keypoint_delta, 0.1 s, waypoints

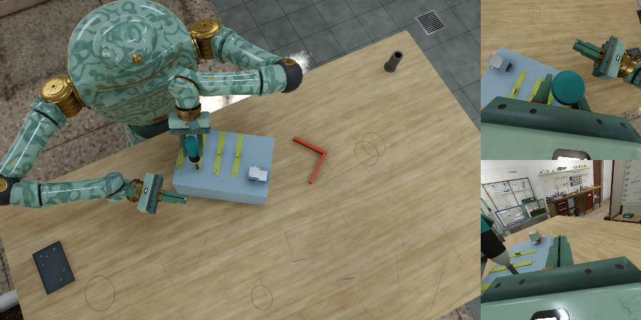R -172 1157 266, 98 3 -17, -17 1 -99, 2. L -140 1093 391, 1 81 -59, -100 -1 -4, 34. Base. Camera 1384, 0 95 32, 100 0 0

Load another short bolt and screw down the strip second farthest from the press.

R500499500498503495500502504 L497505502535501504470499501 B500499500
